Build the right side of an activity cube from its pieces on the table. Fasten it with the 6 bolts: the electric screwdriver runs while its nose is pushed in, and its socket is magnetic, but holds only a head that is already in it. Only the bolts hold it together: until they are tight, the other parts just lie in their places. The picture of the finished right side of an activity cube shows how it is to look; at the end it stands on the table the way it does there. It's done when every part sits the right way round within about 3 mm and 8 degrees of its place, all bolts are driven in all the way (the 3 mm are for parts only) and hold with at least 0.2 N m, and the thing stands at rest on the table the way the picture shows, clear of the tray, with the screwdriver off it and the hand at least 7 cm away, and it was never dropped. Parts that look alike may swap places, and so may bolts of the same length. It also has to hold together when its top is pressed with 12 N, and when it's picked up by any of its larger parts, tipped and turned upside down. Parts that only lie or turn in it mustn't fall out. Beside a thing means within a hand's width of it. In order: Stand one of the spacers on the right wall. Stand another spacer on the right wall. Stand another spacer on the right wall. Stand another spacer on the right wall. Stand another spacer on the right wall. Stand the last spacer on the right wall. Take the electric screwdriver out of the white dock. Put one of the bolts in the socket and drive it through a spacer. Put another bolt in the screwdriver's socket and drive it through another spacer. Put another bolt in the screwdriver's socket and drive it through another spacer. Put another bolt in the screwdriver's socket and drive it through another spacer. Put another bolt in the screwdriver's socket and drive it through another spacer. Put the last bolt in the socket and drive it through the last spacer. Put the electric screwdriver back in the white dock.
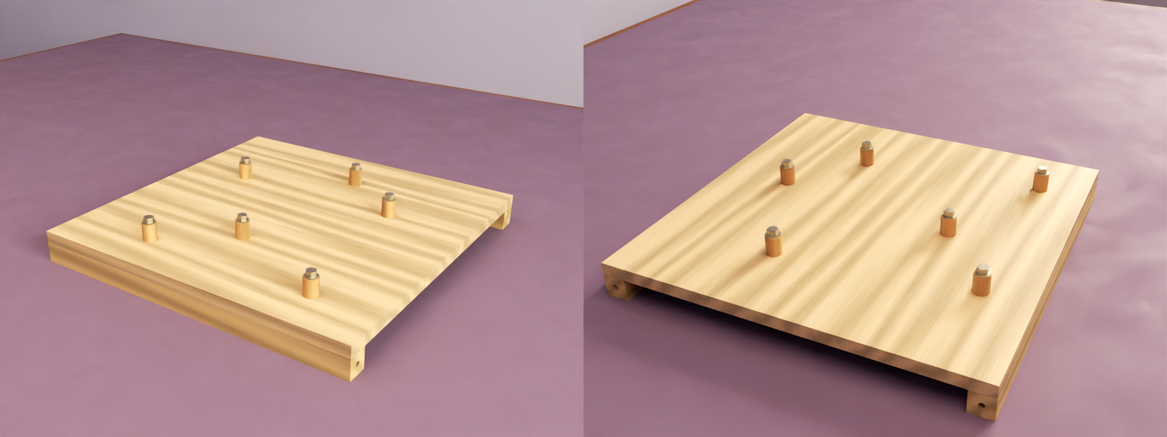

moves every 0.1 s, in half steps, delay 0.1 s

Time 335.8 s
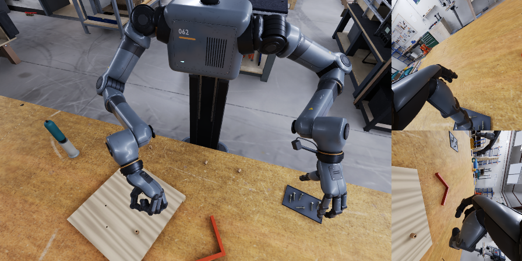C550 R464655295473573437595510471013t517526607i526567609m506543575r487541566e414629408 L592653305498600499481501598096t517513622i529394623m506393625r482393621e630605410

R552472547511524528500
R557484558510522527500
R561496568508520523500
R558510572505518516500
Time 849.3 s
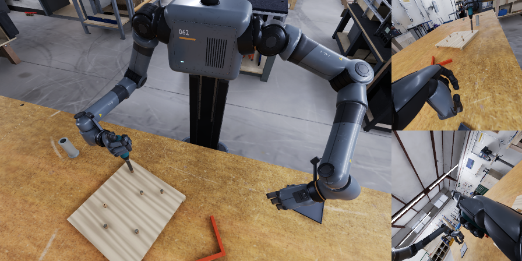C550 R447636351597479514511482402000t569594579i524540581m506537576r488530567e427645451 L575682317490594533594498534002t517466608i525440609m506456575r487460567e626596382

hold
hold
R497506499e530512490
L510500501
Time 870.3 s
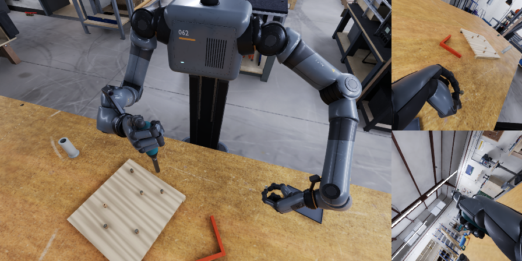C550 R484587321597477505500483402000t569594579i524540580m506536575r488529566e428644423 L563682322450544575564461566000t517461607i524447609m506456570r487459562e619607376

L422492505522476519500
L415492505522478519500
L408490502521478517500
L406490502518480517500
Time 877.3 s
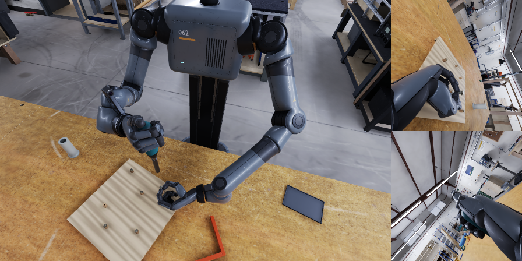C550 R484587321597477504500483402000t569594579i524540580m506536575r488529566e428644423 L467673320415490552551456574000t517461607i524448609m506456570r487459562e583631366

R498518501499496503500 L498500501499506498500
R498534501499490503500 L498498501499510498500
R498546504499484503500 L500498500500512496500
R497554509499480503500 L500500500500514496500
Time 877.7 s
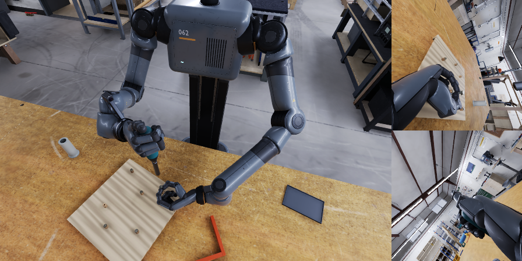C550 R484594321597477511507483402000t569594579i524540580m506536575r488529566e429644423 L467673320418491557554455571000t517461607i524448609m506456570r487459562e582630364

R495558510498478501500 L500500500499514498500
R495558510498478501500 L500498500499512498500
R497552507499484503500 L500498500498512497500
R499546506499490503500m500501494 L502498499498512497500
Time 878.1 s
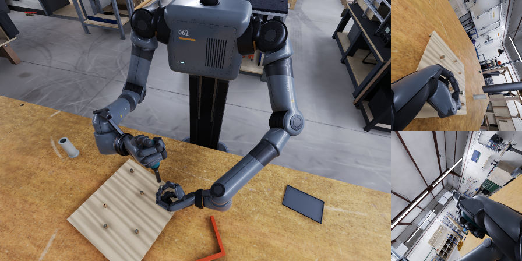C550 R483607324594477525521482404000t569594579i524540580m506536575r488529566e431645422 L467673320424493565560455566000t517461607i524448609m506456570r487459562e578628361

R500538504 L502500499499512498500
R502530503 L499498498499510498500
R502522499 L498500501499506498500
R502514499
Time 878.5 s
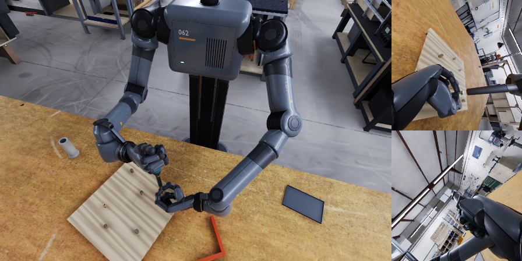C550 R483614324594478527523482404000t569594579i524540580m506536575r488529566e433646423 L467673320429495570564454562000t517461607i524448609m506456570r487459562e575627359

L500498500
hold
R500498500
hold
hold
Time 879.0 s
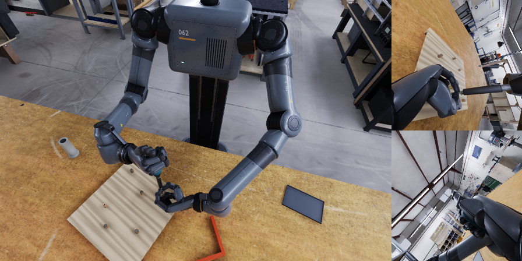C550 R483615324594478527523482404000t569594579i524540580m506536575r488529566e433646423 L467673320429495570564454562000t517461607i524448609m506456570r487459562e575627359

hold
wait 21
L500500500499500503500
L499498498
L498498501499498503500
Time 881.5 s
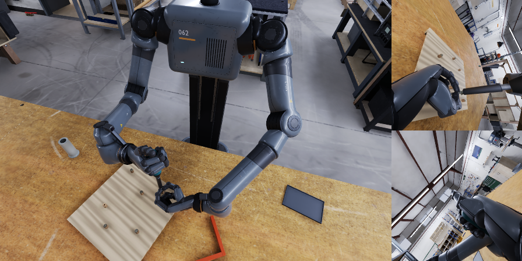C550 R483615324594478527523482404000t569594579i524540580m506536575r488529566e433646423 L467673320429494570565455562000t517461607i524448609m506456570r487459562e575628359

hold
L499498503501500502500
L500494500
hold
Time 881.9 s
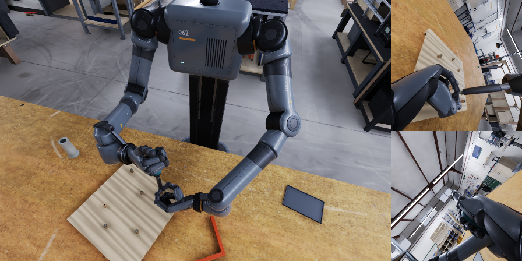C550 R483615324594478527523482404000t569594579i524540580m506536575r488529566e433646423 L467672320429493570565456562000t517461607i524448609m506456570r487459562e575628359

L501496497
hold
L501498502
hold
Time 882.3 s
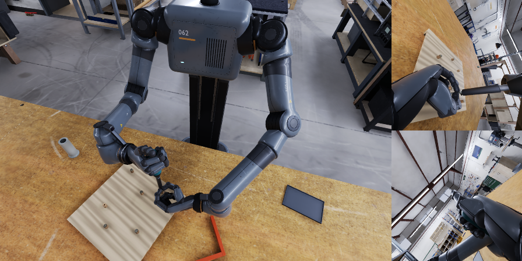C550 R483615324594478527523482404000t569594579i524540580m506536575r488529566e433646423 L467672320429493570565456562000t517461607i524448609m506456570r487459562e575628359

L500498504t502497499
L498498504t502496499i500505496m500500499r500500499
L496498500t502497499i500504497
Rr500503494 L496500498
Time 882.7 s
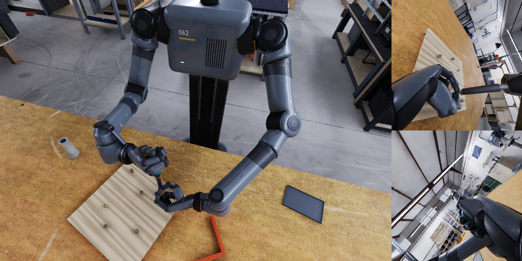C550 R483615324594478527523482404000t569594579i524540580m506536575r488529566e433646423 L467672320429493570565456562000t517461607i524448609m506456569r487459561e575628359

L498500497r500500501
Lm500500501
R501498502 L502498499
hold
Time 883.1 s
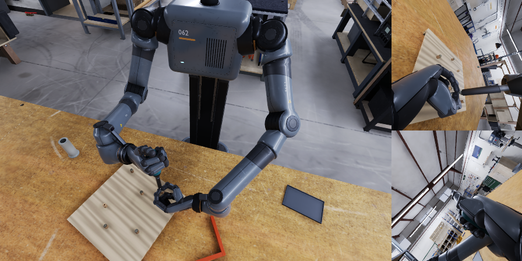C550 R483615324594478527523482404000t569594579i524540580m506536575r488529566e433646423 L466672320429493570565456562000t517461607i524448609m506456569r487459562e574628359

L501498502
hold
hold
hold
